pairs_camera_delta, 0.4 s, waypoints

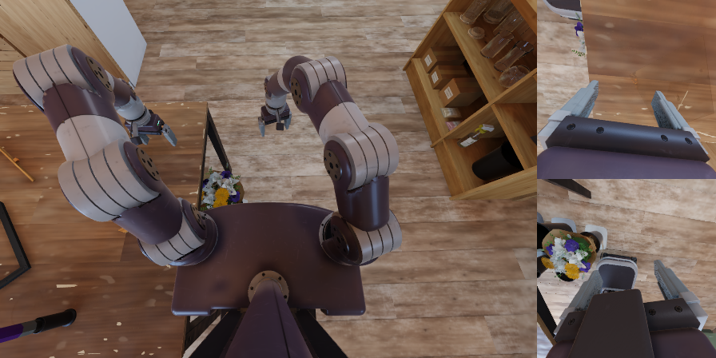R 24 -204 857, 0 38 93, 94 -31 13, 94. L -394 -139 764, 1 38 93, -100 -6 3, 94. Base. Head 0 68. Camera 789, 0 -37 -93

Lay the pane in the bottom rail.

R: position x=-1 y=+0 z=+0 | L: position x=-1 y=+0 z=+0 | base forward=+16 left=+2 turn_left=+0.4
